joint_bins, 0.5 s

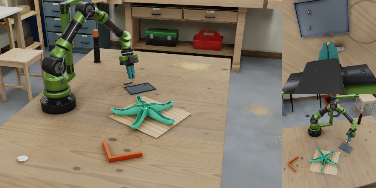R joints -64 38 -5 95 -36 63 100, 277 347 46, 23 -23 -95, -71 -70 0, 6. Camera 789 -1380 809, -23 87 -44, 97 25 -1

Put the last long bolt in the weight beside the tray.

128 156 173 98 30 204 169 0
